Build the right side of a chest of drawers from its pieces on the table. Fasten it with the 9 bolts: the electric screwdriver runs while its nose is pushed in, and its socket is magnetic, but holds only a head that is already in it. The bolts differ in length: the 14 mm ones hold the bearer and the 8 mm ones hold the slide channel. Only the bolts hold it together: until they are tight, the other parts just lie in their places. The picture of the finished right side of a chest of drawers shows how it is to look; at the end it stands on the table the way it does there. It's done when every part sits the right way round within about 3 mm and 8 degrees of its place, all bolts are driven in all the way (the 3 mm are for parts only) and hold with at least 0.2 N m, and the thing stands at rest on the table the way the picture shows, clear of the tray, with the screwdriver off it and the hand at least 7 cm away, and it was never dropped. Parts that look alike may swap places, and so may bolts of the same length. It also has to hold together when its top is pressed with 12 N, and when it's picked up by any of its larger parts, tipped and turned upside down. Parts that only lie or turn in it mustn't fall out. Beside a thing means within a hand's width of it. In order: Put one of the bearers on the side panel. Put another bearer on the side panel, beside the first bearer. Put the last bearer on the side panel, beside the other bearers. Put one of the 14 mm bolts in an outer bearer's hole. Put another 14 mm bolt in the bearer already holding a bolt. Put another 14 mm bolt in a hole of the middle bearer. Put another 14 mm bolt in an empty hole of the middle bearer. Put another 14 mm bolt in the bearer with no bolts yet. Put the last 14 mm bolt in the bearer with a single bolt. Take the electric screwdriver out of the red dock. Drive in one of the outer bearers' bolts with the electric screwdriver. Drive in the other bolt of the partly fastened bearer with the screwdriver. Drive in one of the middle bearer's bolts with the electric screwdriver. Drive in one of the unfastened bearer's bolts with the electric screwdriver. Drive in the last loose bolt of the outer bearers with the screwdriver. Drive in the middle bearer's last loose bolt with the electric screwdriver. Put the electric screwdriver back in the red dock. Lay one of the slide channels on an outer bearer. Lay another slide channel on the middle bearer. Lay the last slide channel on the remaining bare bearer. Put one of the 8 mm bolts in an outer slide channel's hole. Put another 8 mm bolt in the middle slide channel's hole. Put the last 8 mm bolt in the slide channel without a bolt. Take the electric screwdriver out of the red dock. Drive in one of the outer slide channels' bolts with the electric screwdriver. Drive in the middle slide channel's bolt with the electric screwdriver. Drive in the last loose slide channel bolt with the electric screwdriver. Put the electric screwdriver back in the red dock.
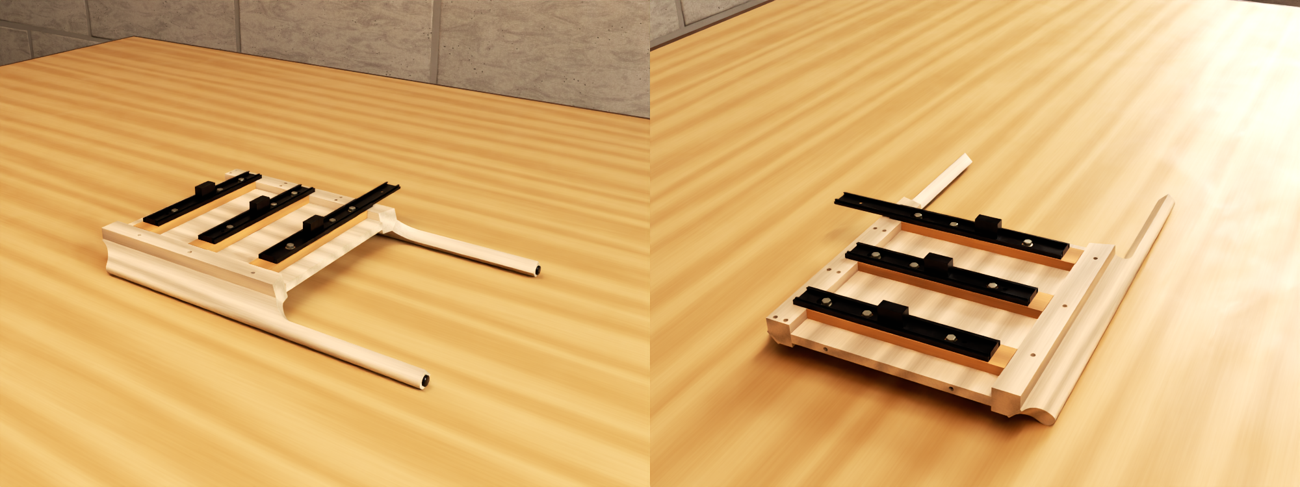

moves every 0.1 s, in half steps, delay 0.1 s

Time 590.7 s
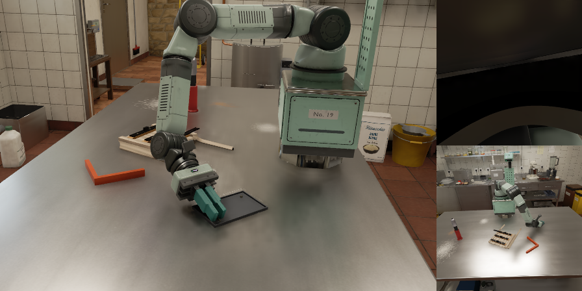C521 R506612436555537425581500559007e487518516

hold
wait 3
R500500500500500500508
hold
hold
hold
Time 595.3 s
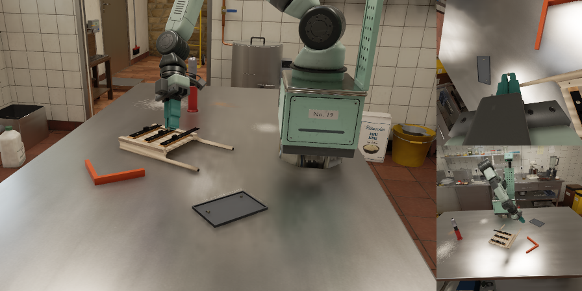C521 R472583499504582442429543556005e503469566

R463500593524446542500
R461504592526444538500e515482500
R464508591527442534500
R465510594528438533500
R465512594528438526500
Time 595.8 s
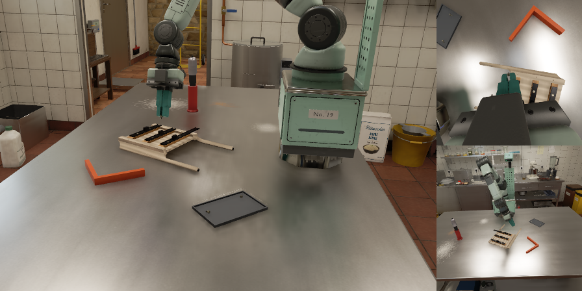C521 R462584523495592461401501515005e508464569

R468516593528438522500
R469520595529434518500
R471524594529432514500
R472532592528432507500
R476538589526434504500
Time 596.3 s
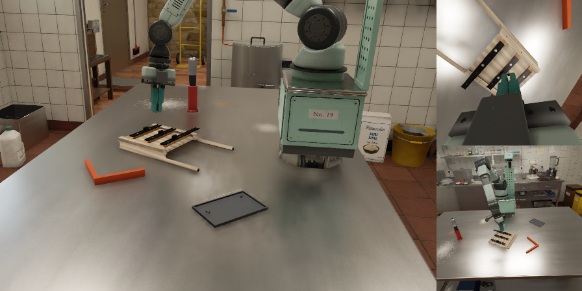C521 R454588548494598481412486454005e507467572

R480544584523438501500
R484546573519446497500e476544512
R489538554513460494500
R493524529508476497500
R497510514504488500500
